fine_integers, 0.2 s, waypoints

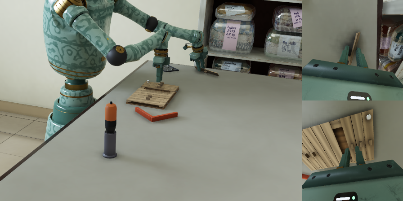R 466 -34 66, 0 0 -100, 2 100 0, 18. L 608 434 23, 19 30 -93, 50 79 36, 23. Base. Camera 902 -1881 643, -23 91 -34, 96 27 6
46609,-3413,6611,269,31367,-26,1754,60841,43417,2295,8318,28788,5299,2254,0,0,0

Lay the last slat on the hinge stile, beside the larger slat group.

46577,-3338,7684,266,31391,-46,1754,60876,43422,2572,8306,28781,5299,1953,0,-2,0
